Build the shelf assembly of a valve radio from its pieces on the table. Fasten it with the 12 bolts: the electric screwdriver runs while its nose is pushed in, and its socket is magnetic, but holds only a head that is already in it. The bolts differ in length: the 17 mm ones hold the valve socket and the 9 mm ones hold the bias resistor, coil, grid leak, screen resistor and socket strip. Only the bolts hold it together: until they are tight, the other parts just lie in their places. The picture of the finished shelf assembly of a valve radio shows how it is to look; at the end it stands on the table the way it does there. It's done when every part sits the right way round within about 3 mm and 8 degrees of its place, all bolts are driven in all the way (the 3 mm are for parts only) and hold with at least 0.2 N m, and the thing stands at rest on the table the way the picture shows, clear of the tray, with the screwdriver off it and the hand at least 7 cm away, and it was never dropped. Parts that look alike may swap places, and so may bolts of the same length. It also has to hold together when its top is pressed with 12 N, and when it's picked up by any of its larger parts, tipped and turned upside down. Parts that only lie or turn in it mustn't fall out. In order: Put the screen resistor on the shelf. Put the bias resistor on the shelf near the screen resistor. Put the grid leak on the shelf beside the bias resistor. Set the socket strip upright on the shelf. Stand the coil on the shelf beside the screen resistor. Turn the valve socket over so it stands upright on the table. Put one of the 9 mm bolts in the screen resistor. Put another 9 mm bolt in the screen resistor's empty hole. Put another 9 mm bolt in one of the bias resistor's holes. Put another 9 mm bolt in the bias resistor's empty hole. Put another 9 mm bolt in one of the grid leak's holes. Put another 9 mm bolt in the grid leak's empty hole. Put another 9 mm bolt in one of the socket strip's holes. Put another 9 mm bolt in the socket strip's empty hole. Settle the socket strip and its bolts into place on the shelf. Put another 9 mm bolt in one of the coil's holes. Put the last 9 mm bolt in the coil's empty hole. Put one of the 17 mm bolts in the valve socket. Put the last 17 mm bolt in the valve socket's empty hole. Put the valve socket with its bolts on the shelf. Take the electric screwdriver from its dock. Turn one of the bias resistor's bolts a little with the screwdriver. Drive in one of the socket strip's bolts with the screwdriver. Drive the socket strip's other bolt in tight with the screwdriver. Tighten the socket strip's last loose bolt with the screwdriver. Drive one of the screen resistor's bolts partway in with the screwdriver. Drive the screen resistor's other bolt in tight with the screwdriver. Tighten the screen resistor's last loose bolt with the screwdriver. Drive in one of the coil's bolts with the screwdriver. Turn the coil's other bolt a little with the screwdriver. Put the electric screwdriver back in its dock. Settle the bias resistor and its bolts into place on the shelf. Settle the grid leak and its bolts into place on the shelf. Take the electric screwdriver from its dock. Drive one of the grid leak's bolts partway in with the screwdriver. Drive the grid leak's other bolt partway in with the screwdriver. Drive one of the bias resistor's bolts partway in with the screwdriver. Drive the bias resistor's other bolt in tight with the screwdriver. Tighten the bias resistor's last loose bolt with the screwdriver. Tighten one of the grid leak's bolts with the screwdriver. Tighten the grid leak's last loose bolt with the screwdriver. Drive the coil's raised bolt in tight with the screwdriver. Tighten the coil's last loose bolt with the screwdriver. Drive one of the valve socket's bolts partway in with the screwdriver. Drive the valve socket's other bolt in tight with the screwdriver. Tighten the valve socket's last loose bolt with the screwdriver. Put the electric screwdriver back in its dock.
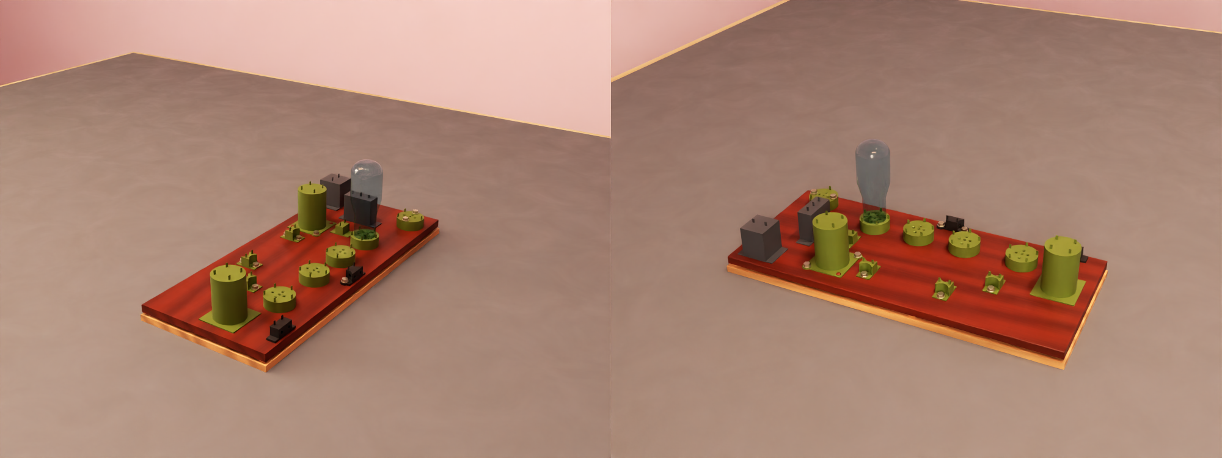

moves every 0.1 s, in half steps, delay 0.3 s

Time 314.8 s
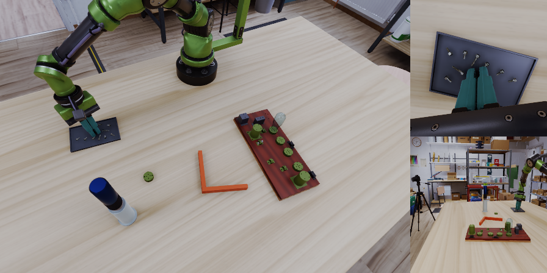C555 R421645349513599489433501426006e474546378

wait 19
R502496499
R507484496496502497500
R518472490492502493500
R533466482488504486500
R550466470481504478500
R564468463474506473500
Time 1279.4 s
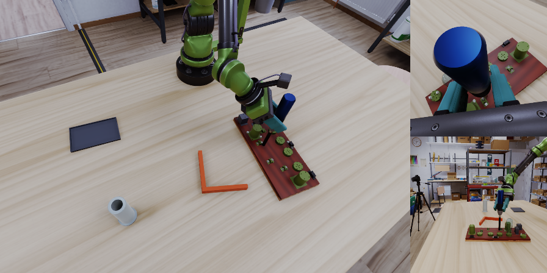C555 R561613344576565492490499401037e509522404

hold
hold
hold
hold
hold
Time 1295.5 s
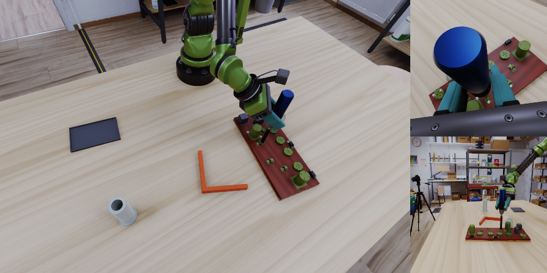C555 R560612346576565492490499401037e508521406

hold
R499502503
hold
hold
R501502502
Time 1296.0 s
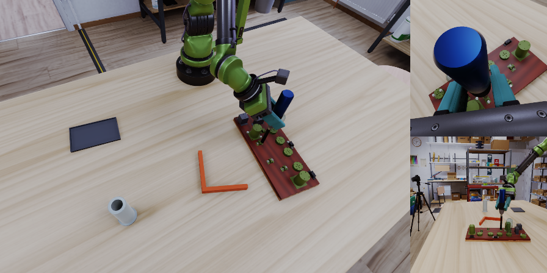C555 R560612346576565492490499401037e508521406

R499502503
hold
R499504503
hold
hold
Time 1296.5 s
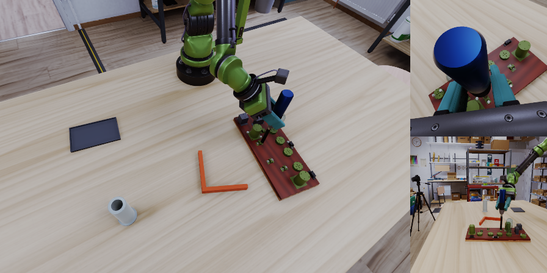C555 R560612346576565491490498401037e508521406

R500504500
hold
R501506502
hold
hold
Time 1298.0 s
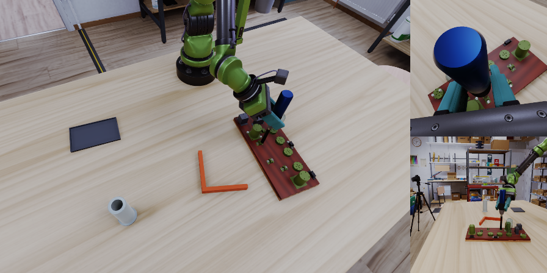C555 R560613346576565491490498401037e508521406

hold
hold
hold
hold
R501506502
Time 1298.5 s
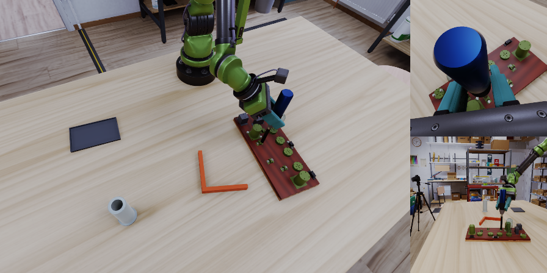C555 R560612346576565491490498401037e508521407

hold
hold
hold
hold
hold
hold
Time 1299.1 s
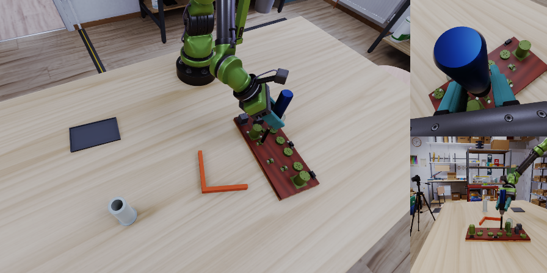C555 R560613346576565491490498401037e508521406

hold
R501506502
R501508502
R501510502
R501508502
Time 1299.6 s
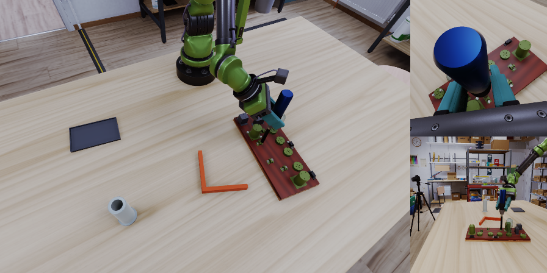C555 R560613346576565491490498401037e508521406

R501508502
hold
hold
hold
hold
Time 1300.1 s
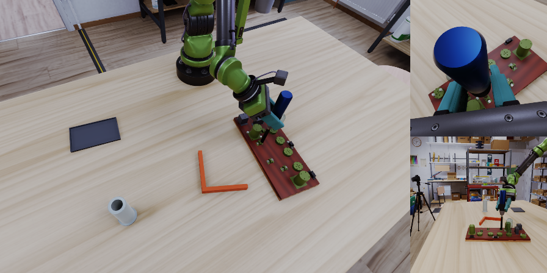C555 R560614346576565492490499401037e508521406

hold
hold
hold
hold
hold
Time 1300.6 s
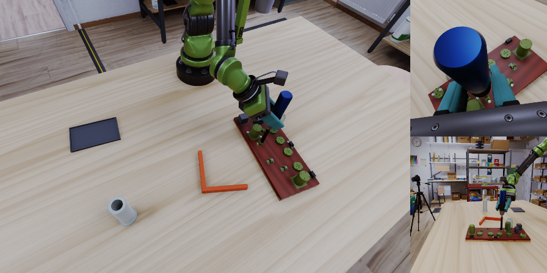C555 R560614346576565492490499401037e508522406

hold
hold
hold
hold
R500502500
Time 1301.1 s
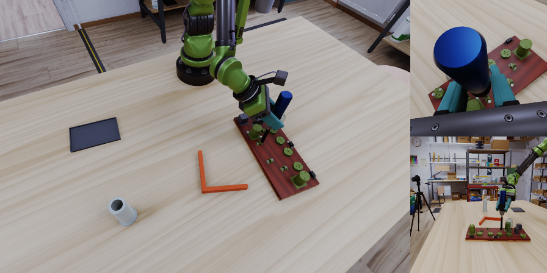C555 R560614346576565492490499401037e508522406

R500498500
hold
R500500500
hold
hold
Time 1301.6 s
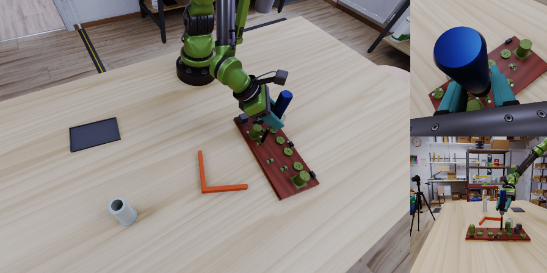C555 R560613346576565492490499400037e508521406

hold
hold
hold
hold
R500502500
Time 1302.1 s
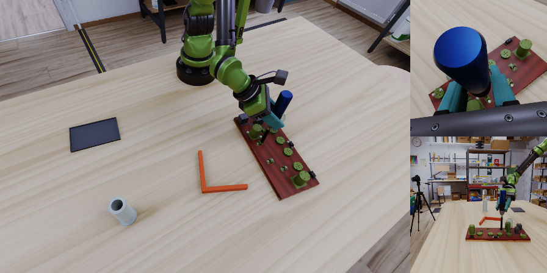C555 R560613346576565492490499401037e508521406

R500506500
R500508500
R500510500
hold
hold
hold
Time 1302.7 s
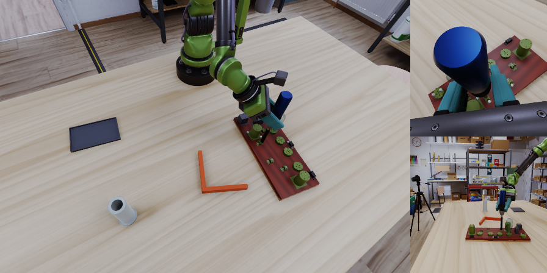C555 R560614346576565492490499401037e508522405

hold
R500506500
hold
hold
R500506500
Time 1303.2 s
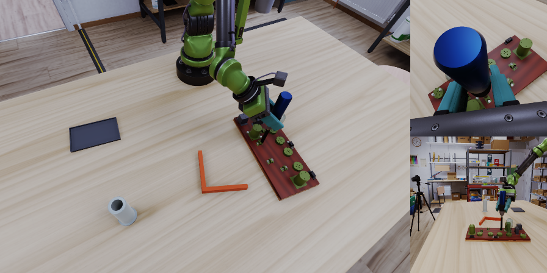C555 R560614346576565492490499401037e508522405

hold
hold
R500506500
hold
hold
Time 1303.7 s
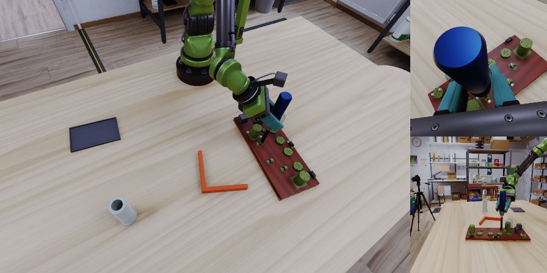C555 R560614346576565492490499401037e508522405

R500508500
hold
hold
hold
hold
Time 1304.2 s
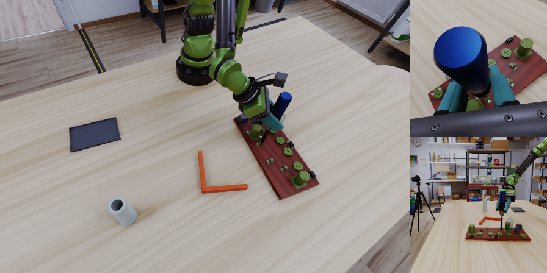C555 R560615346576565492490499400037e508522405

hold
hold
hold
hold
hold
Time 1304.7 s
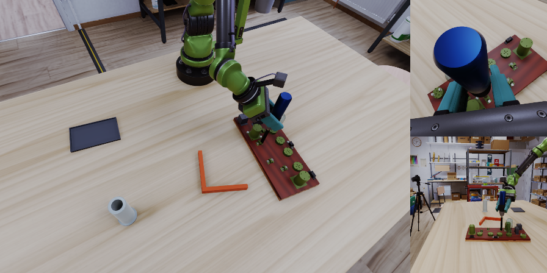C555 R560615346576565492490499401037e508522405

hold
hold
hold
hold
hold
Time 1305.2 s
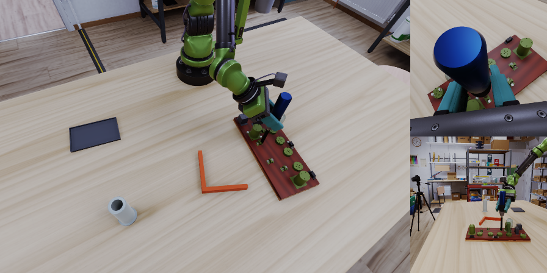C555 R560615346576565492490499401037e508522405

hold
hold
hold
hold
hold
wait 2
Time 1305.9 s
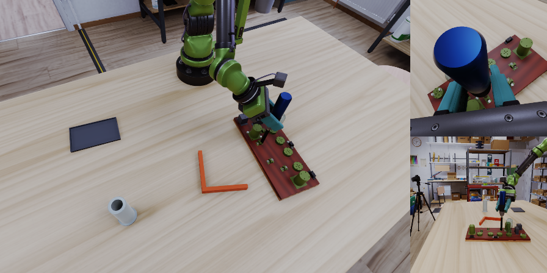C555 R560615346576565492490499401037e508522405

hold
hold
hold
hold
hold
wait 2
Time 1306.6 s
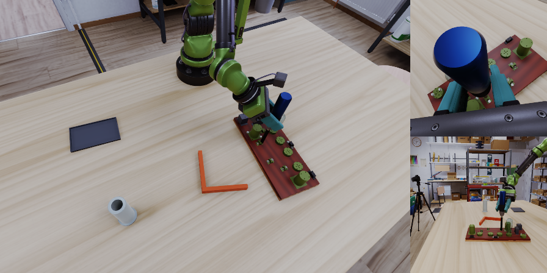C555 R560615346576565492490499401037e508522405

hold
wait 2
R500502500
R500486500
R499468498
R497454490
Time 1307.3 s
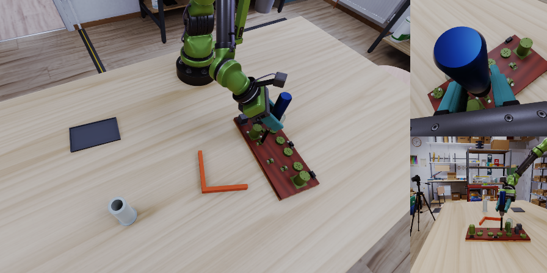C555 R560615346576565492490499401037e508522405

R496452480
R494476476
R493500479
R496506489
R500502496
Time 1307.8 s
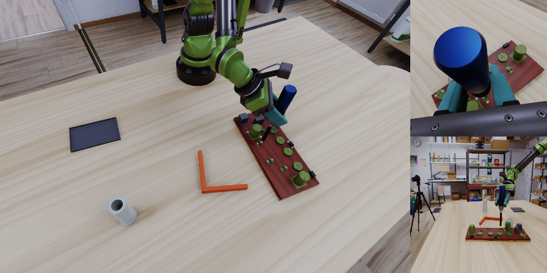C555 R560607344575565492490499400037e507520409

hold
hold
hold
hold
hold
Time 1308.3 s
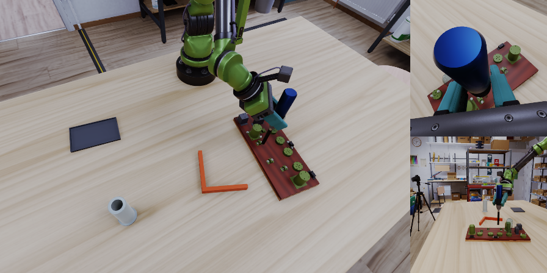C555 R559607341576565492490499401037e507521406

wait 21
R498498501
R494502506
R491508512
R490514515
R490516515
R491516509
R497514504
R501512502
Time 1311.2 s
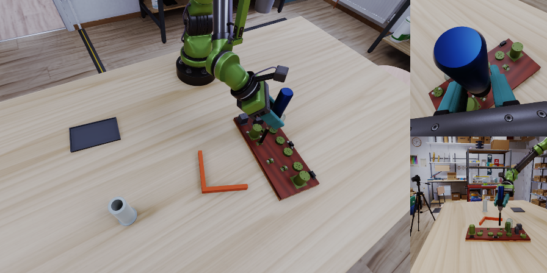C555 R557609343576565492490499401037e507521407

R501508502
R500506500
hold
R500504500
R500506500
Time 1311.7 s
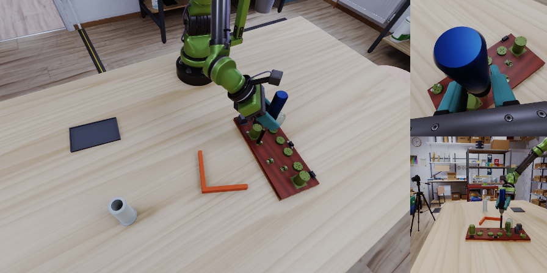C555 R557613345576565492490499401037e507521406

hold
hold
hold
hold
hold
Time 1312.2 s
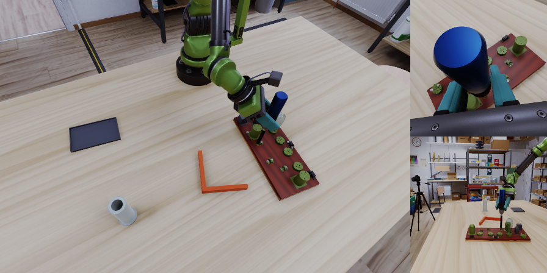C555 R557613345576565492490499401037e507522405

hold
hold
R500500500
hold
R500500500
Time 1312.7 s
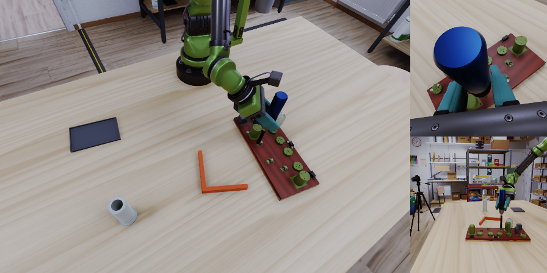C555 R557613345576565492490499401037e507522405

hold
hold
R502498499
hold
R501498502
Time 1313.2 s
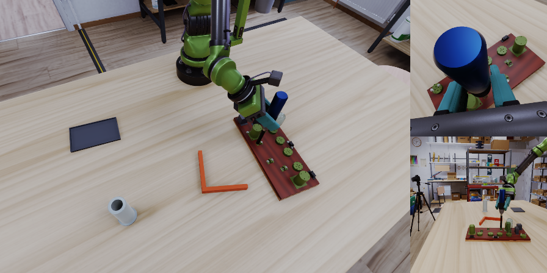C555 R557613345576565492490499401037e507522405

hold
R498500501
R498500501502500499500
R497500499
hold
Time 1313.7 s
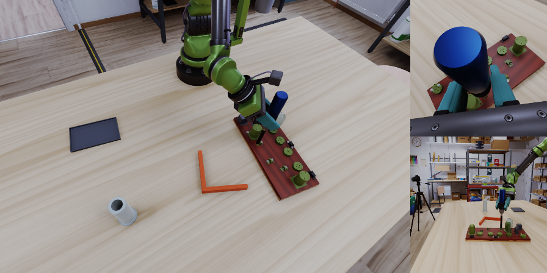C555 R557613345575565492490499401037e507521406

R499500498
R500500500
hold
R501502502
R501504502
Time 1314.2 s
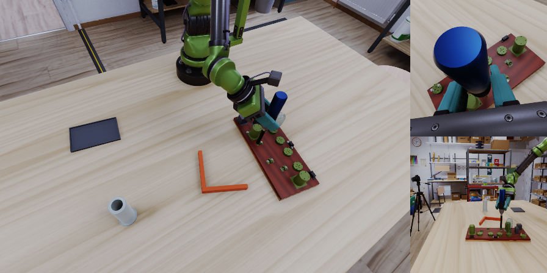C555 R556613345576565492490500401037e507522405

hold
R500504500
hold
hold
hold
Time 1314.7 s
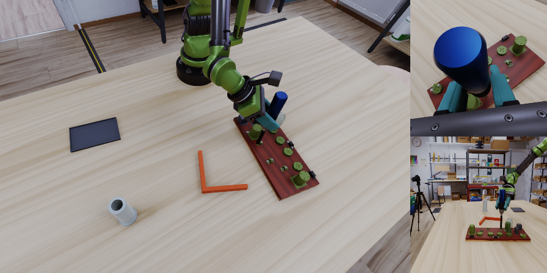C555 R556613345576565492490499401037e507522405

hold
R501506502
R501508502
hold
R501508502
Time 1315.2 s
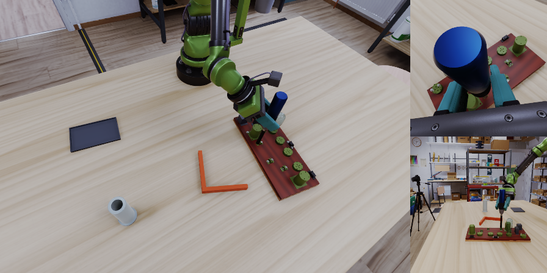C555 R556613345576565492490500401037e507522405

R500508500
R500508500
hold
hold
hold
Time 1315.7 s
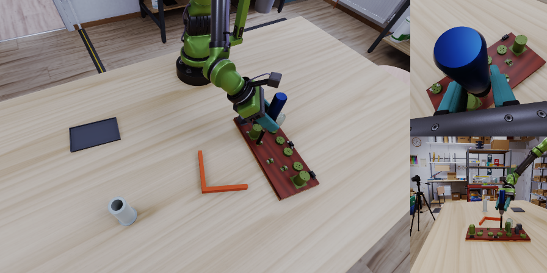C555 R556614345576565492490500401037e507522405

hold
R501506502
hold
hold
R500506500
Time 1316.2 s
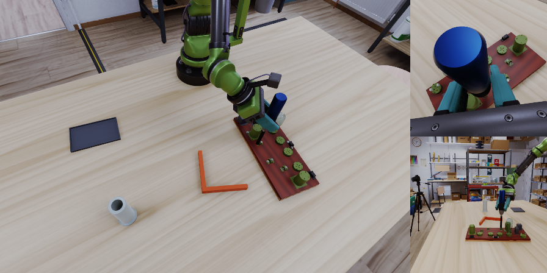C555 R556614345576565492490500401037e507522404

hold
hold
R501508502
hold
hold
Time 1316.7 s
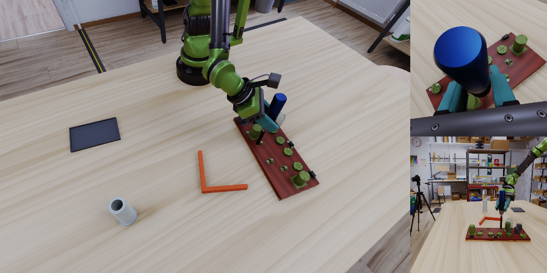C555 R556614345576565492490500401037e507522404

hold
hold
hold
hold
hold
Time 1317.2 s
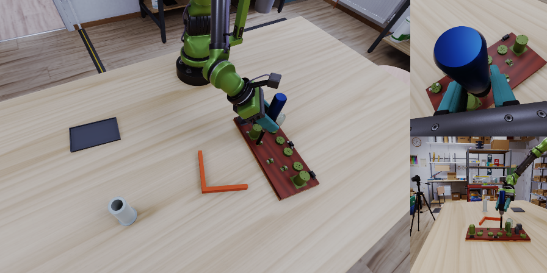C555 R557614345576565493491499400037e507522404

hold
hold
hold
hold
hold
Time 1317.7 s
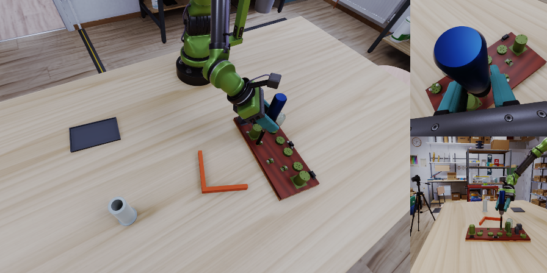C555 R557614345576565492490499401037e507522404

hold
hold
hold
hold
hold
hold
